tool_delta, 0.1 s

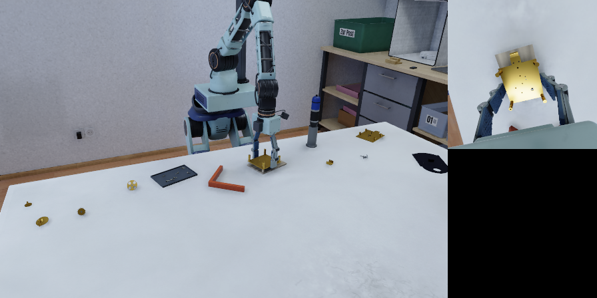R 152 630 1234, 0 100 0, 61 0 -79, 87. Base. Camera 663, 0 43 90, 100 1 0

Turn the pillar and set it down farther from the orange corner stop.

R500500497500500500487 B500500500
